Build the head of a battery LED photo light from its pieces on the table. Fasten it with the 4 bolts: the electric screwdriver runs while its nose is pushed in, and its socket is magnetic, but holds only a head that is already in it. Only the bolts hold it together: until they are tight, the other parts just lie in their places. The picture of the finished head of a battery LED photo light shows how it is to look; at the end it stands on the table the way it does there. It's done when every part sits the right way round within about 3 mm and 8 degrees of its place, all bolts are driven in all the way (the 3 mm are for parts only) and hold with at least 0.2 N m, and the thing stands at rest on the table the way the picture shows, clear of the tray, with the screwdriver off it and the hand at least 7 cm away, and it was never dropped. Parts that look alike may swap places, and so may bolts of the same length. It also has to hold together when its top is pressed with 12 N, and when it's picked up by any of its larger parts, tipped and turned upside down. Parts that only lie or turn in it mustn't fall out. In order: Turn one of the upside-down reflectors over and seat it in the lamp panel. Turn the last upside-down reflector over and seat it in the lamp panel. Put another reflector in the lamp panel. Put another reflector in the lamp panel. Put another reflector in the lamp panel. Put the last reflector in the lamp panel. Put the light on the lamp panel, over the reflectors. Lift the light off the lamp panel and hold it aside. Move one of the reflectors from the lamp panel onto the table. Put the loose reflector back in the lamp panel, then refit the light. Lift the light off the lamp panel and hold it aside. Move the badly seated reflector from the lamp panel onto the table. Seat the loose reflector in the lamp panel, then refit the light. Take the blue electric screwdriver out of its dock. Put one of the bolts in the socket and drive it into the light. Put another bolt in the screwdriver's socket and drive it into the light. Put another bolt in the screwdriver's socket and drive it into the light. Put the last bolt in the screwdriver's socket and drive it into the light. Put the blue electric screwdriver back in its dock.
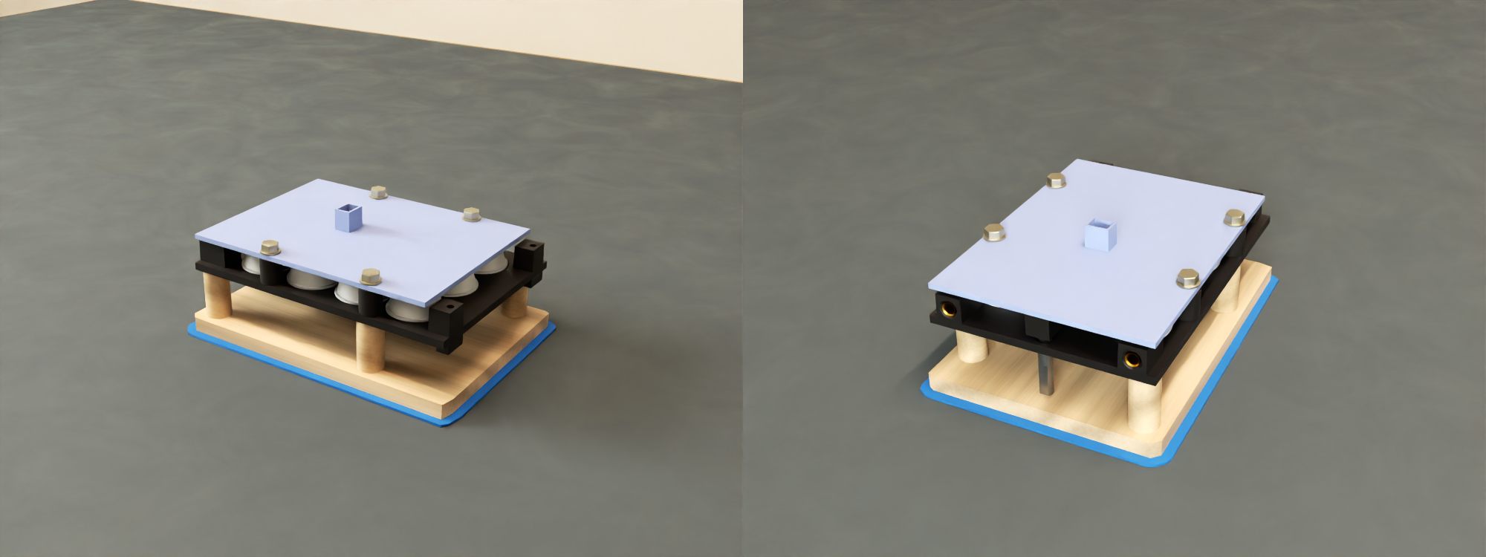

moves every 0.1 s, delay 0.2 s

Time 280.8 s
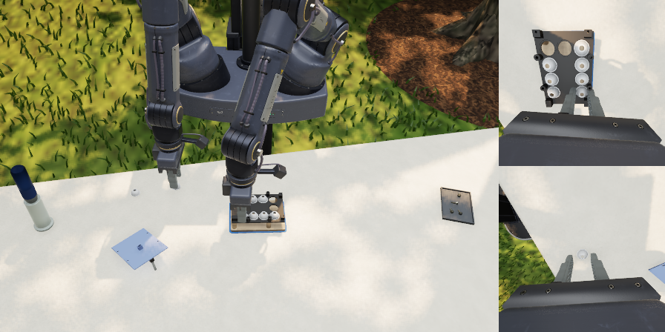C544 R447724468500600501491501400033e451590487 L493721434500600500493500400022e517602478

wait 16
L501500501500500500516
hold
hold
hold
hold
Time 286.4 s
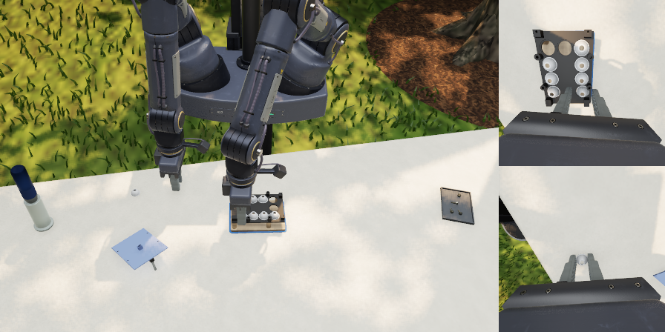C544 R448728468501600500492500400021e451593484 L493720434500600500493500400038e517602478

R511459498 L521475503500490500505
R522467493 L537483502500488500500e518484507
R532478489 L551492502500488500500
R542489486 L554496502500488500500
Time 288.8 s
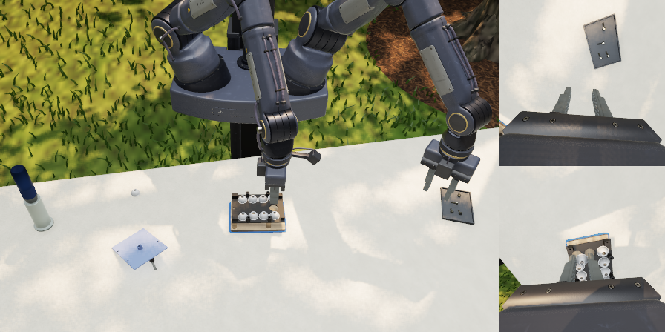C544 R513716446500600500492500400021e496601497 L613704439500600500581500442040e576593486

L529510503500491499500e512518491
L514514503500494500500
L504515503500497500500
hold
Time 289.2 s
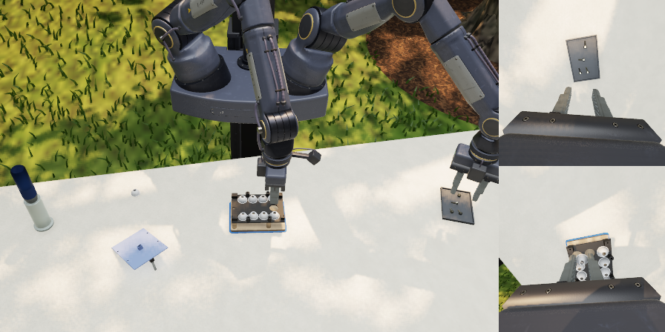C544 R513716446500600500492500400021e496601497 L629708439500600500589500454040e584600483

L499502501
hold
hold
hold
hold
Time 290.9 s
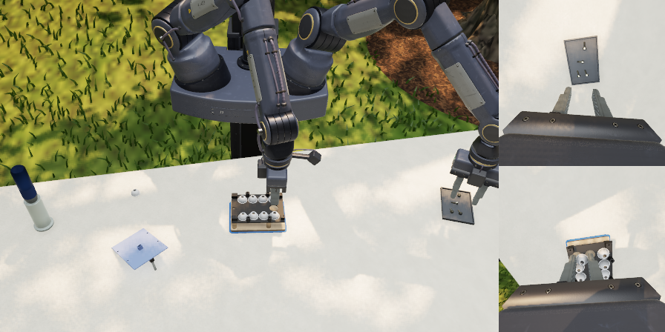C544 R513718446500600501497501400021e496602497 L630711440500600500590500455040e585603482

R499502504
R500500505
R500499505
R500499505
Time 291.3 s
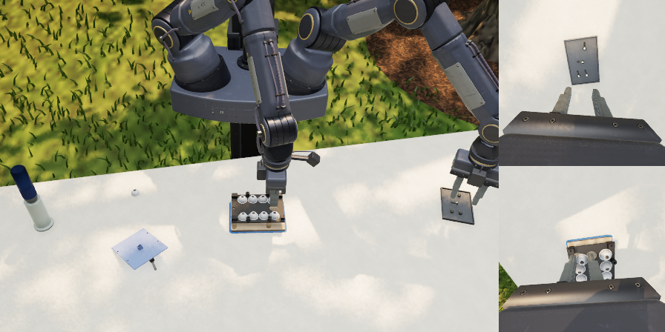C544 R513720447500600501497501400021e497603497 L630711440500600500590500455040e585603482

R500500504
R500500503
R499501502
R499501502
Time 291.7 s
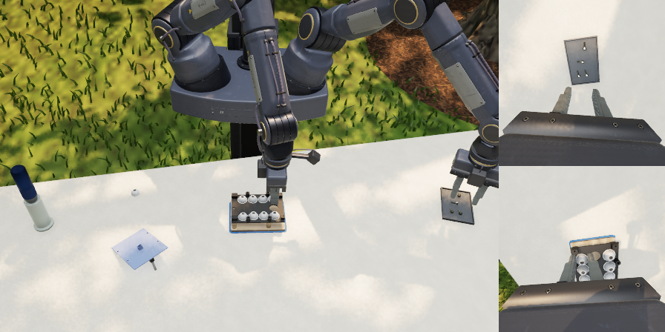C544 R513720448500600500497500400021e497602497 L630711440500600500590500455040e585603482

R499501501
hold
hold
R499499501
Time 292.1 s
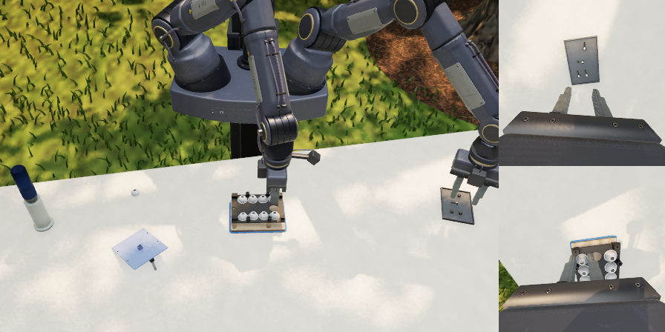C544 R513720449500600501497501400021e497602497 L630711440500600500590500455040e585603481

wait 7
R499499501499499500500
R499498501499498500500
R500498501500497500500
R500499500
R500501500
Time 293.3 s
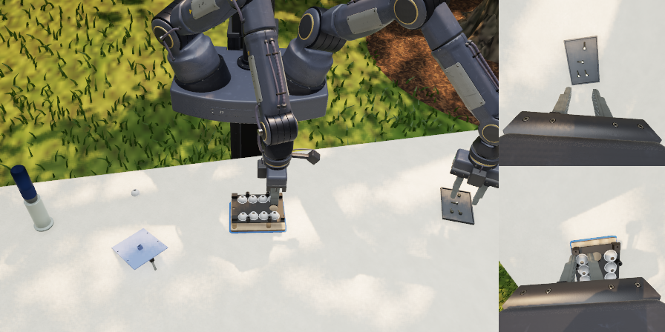C544 R513720449500600500498500400021e497602498 L630711440500600500590500455040e585603482

hold
hold
R499499501
hold
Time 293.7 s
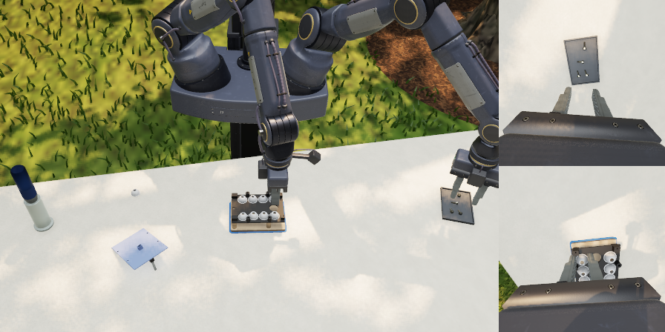C544 R513720448500600500500500400021e497603497 L630711440500600500590500455040e585603481

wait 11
R499499501500500500517
hold
hold
hold
R499497501
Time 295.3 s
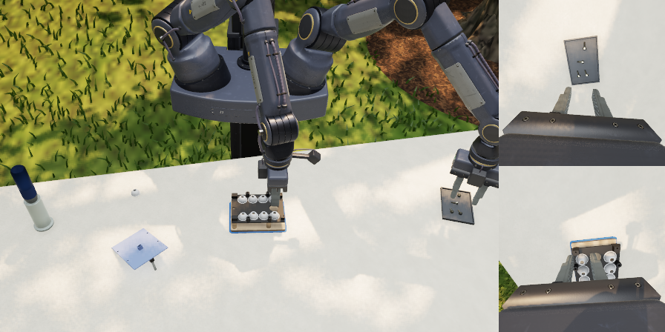C544 R513720449500600500500500400037e497602497 L630711440500600500590500455040e585603482

R499487501
R497476502500502500500
R491472503500507500500
R483474504500512500496
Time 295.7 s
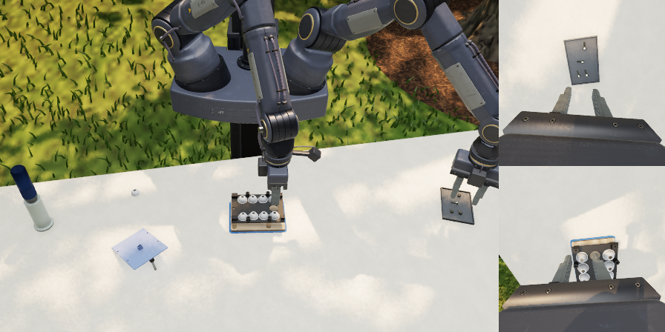C544 R513717449500600500500500400038e496601498 L630711440500600500590500455040e585603481

R468484505500515500500e488484507
R455494505500517500500
R449499506500517500505
R447499507500517500500e480489497
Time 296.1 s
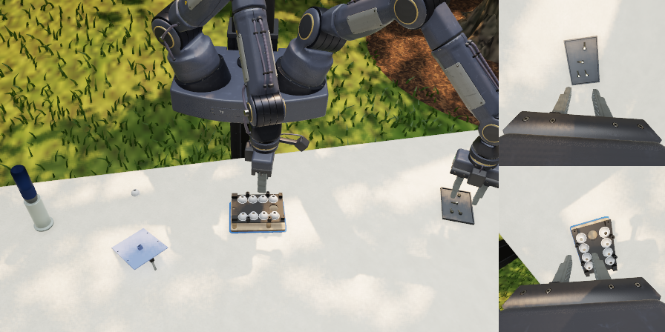C544 R503708450500600500481500402034e492593502 L630711440500600500590500455040e585603481

R446499509500517500500
R447500510500517500500
R448501509500517500500
R448501508500517500500e479495493
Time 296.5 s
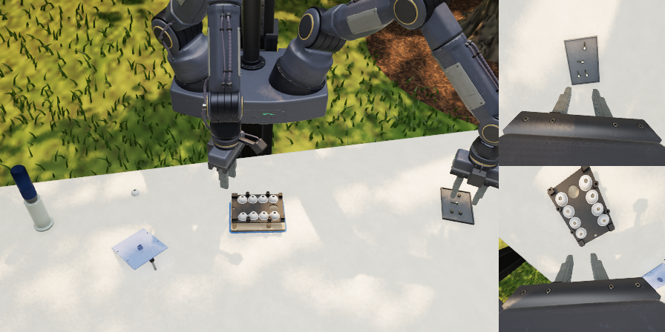C544 R481708453500600500457500410033e482588501 L629711440500600500590500455040e585603481

R450500508500517501500
R449499509500518501500
R449499508500517500500
R448498507500517500500
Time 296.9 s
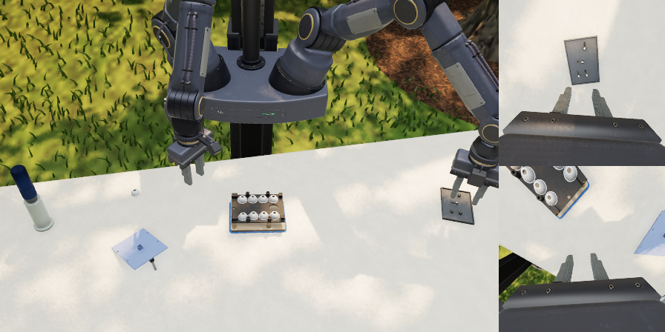C544 R460709456500600500436500423033e472585498 L630711440500600500590500455040e585603481

R448498508500517500500
R448500509500517501500e476501493
R451508509500518501500
R456517509500519500500
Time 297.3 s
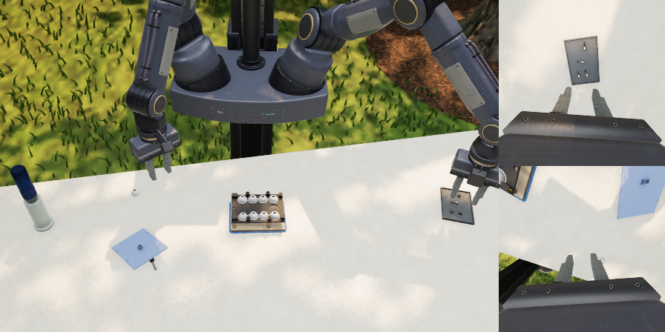C544 R438708459501600500418501442033e460583496 L629711440500600500590500455040e585603481

R467529506500518500500
R479536503500516500500e483526472
R490530501500511500500
R496519500499506500500
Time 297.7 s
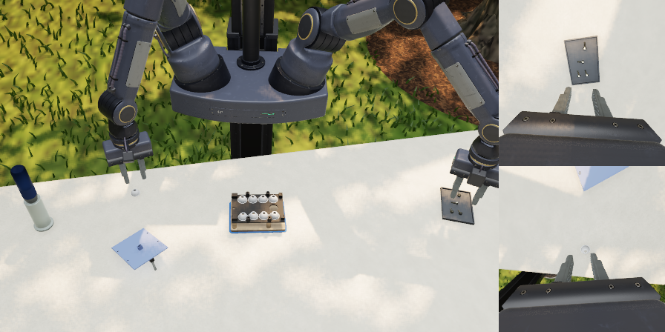C544 R421718462500600500406500466033e449588489 L629711440500600500590500455040e585603482

R499509500499503500500
hold
hold
hold
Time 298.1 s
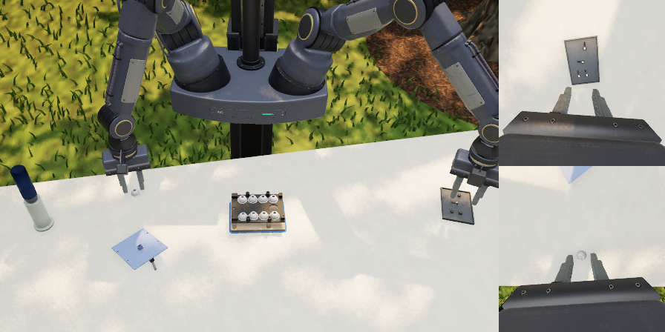C544 R420725461500600500403500474033e445595482 L629711440500600500590500455040e585603482

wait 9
R499503501
R499508501
R498510501
R499509502
R500505502
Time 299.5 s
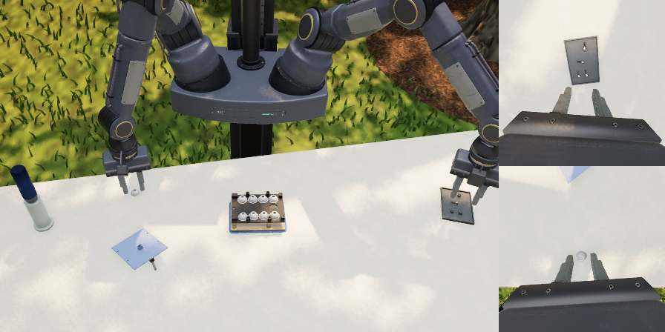C544 R420726461500600500403500474033e444596481 L629711440500600500590500455040e585603482

hold
hold
R499500501500500500496
hold
hold
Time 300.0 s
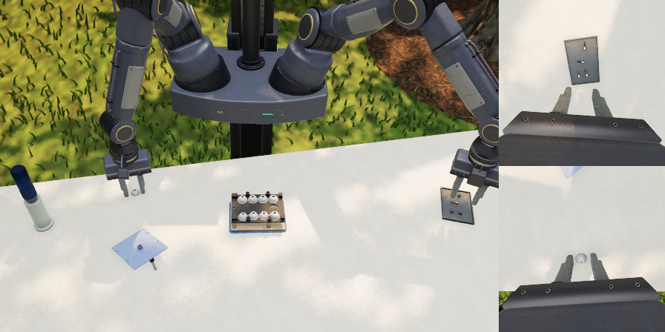C544 R420729462500600500403500474033e443598480 L629711440500600500590500455040e585603482

R500499501500500500496
R500499501500500500496
R500499501500500500496
R499500501500500500496
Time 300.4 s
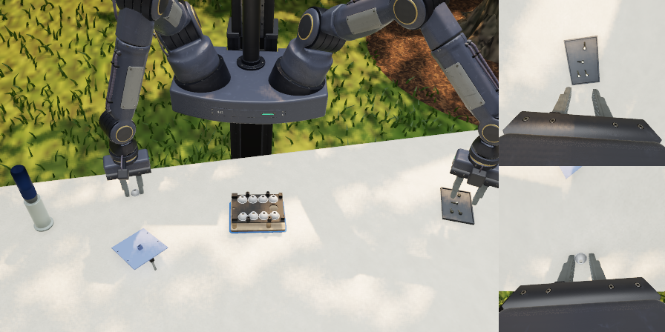C544 R420729462500600500403500474026e443598480 L629711440500600500590500455040e585603482

R499500501500500500496
hold
R499500501500500500496
hold
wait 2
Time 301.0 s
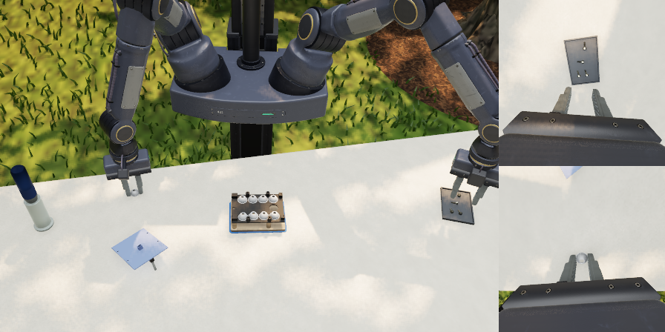C544 R420729462500600500403500474021e443598480 L629711440500600500590500455040e585603482

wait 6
R500495501
R500484501
R501471501
R505460500
R514457498e530475525
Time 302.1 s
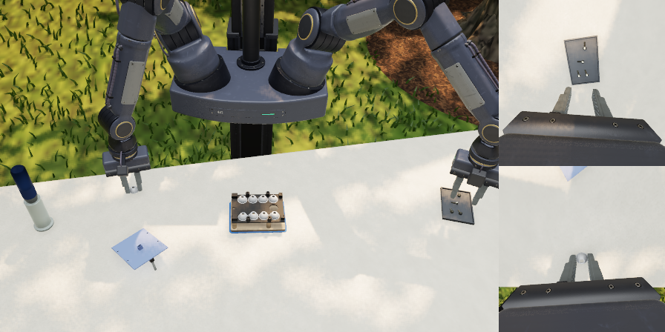C544 R420725462500600500403500474021e444596481 L629711440500600500590500455040e585603482

R527466496
R539478492
R547490491
R551497490e540504508
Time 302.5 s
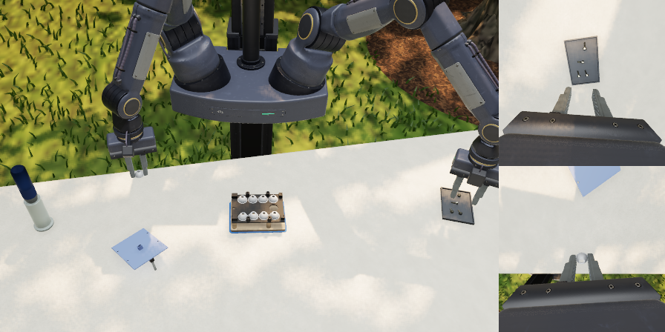C544 R428709460500600500403500474021e455586492 L629711440500600500590500455040e585603481

R550500489
R549501488
R549501487
R549500487e533511508
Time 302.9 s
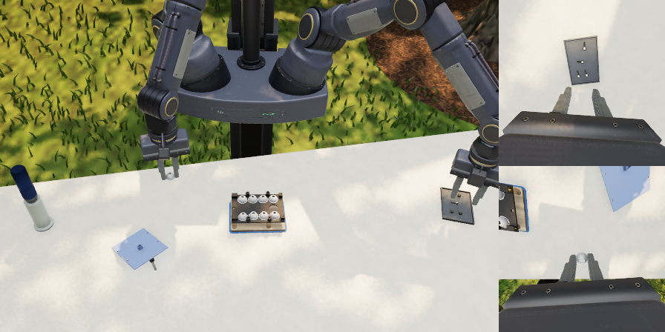C544 R449708456500600501403500474021e471586496 L630711440500600500590500455040e585603481

R550499488
R554500490
R553501491
R550501491e528516508
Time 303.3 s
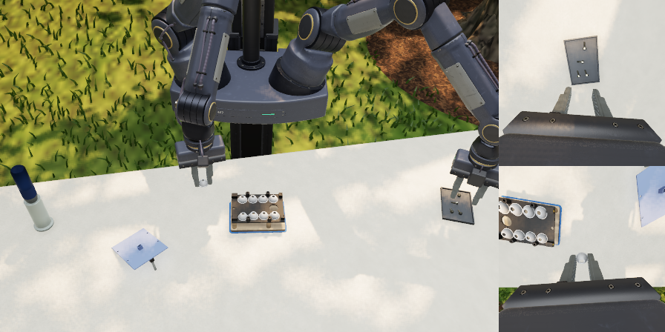C544 R471708450500600501403500474021e485591500 L630711440500600500590500455040e585603482

R550501490
R550500489
R551500489
R546502491e521520504
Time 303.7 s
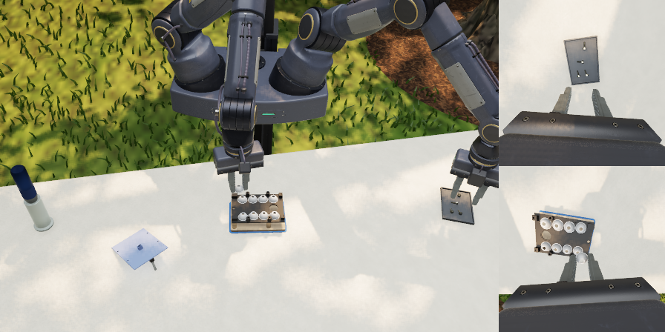C544 R493708446500600501403500474021e497597504 L630711440500600500590500455040e585603482

R534508493
R522513495
R509516498
R501513501
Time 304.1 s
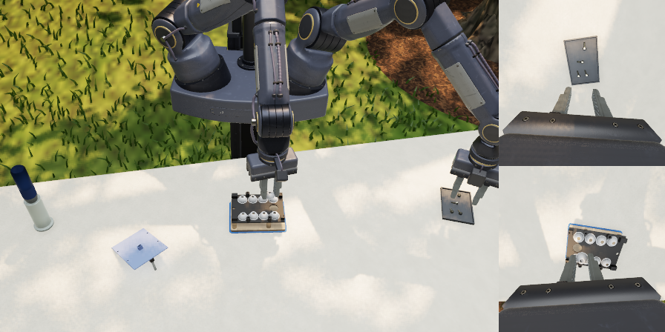C544 R511711442499600501403500474021e506605505 L630711440500600500590500455040e585603482

hold
R499501501
hold
hold
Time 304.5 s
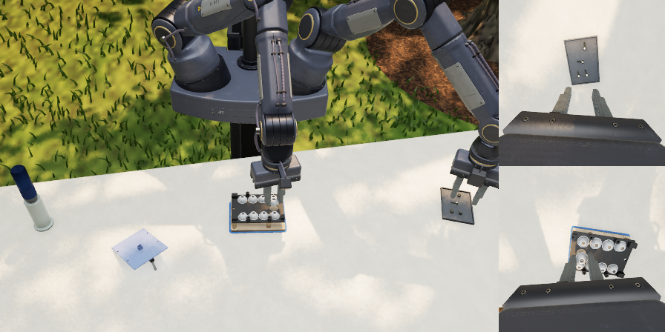C544 R512715441500600500403500474021e507609503 L630711440500600500590500455040e585603482

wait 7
R499500501
R499502502
R499504502
R499506502
R500507501
R500507500499499500500
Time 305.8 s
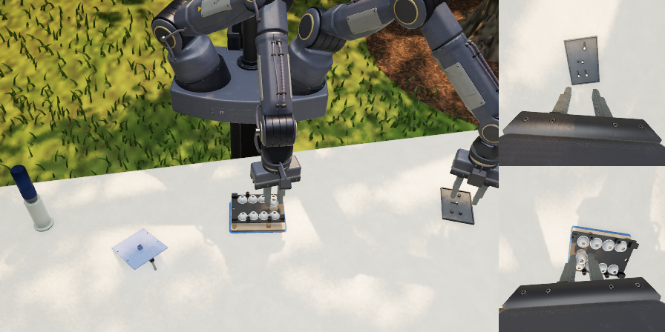C544 R512716442500600500403500474021e507609503 L630711440500600500590500455040e585603482

R499505500
R499504501
R499502501
hold
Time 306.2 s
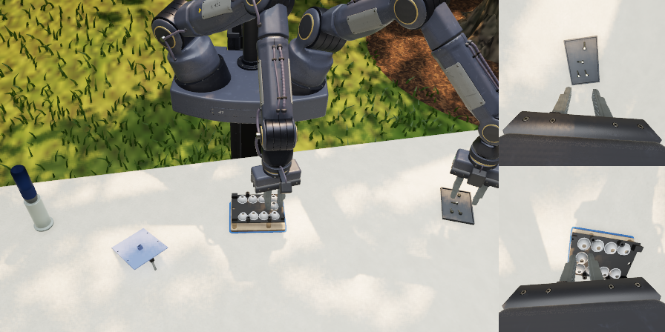C544 R513719442500600500404500473021e508611502 L630711440500600500590500455040e585603482

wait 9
R500499501
hold
hold
R500500501
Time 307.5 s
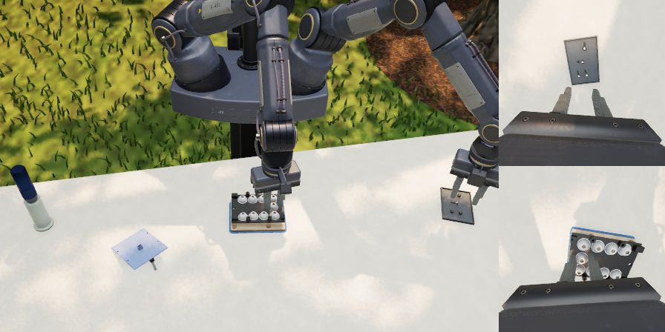C544 R513720442500600500404500474021e508611502 L630711440500600500590500455040e585603482

hold
R499500501
hold
hold
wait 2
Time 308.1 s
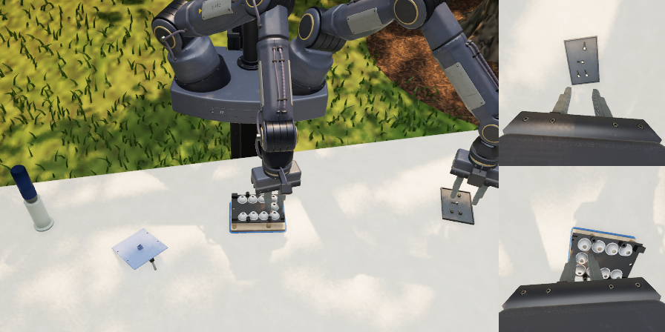C544 R513720442500600500404500474021e508611502 L630711440500600500590500455040e585603482

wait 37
R499500501500501500515
R499500501500501500504
hold
hold
R500497501500499500496
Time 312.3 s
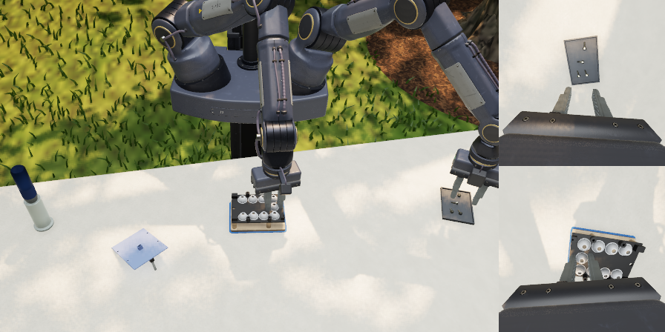C544 R513720442500600500403500474021e508611502 L630711440500600500590500455040e585603482

R500487501
R499477501500497499500
R492473499498488499500e491481505
R484474496497479498496
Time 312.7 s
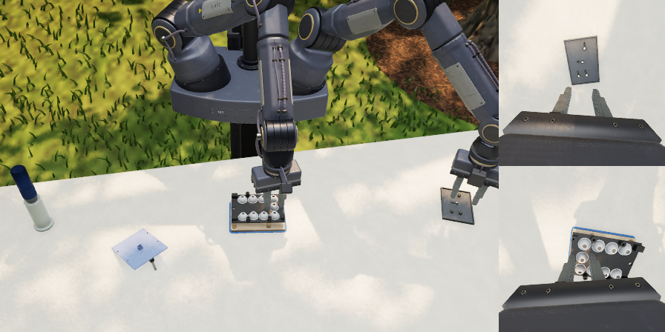C544 R513719442500600500404500474025e507610502 L630711440500600500590500455040e585603482

R470483490496473498500
R458492485496471498500
R451497483496470499500e461486477
R450498485495470499500
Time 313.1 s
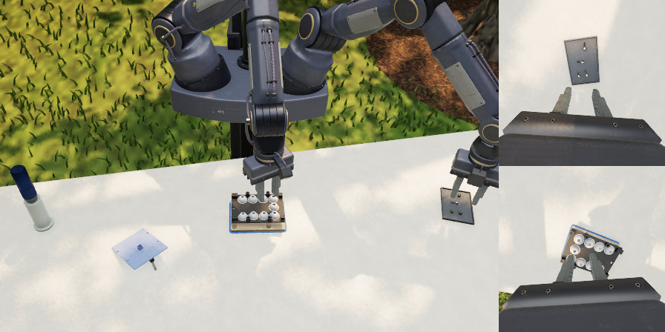C544 R506709440503600497414501449030e500601502 L630711440500600500590500455040e585603481

R452498487494470499500
R451497486494469499500e454490481
R449499485494469500500
R448500485493470501503
